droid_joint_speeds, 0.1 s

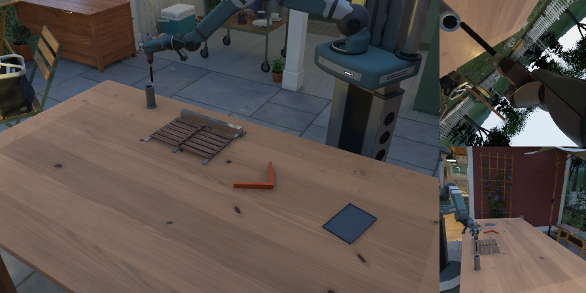R joints 44 66 68 -40 -91, 644 -603 285, 16 -99 -4, 98 16 -6, 0, tips 35 64 102, 20 38 67, 5 36 68. Torso joints 711. Base. Camera 1239 1015 880, -43 -71 -55, -85 52 -1

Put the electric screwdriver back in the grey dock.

[0.07, 0.05, -0.15, 0.12, -0.03, 1.00, 0.000, 0.000, 0.000, 0.000, 0.000, 0.000, 0.000, 0.000, 0.000, 0.000, 0.000, 0.000, 0.00]
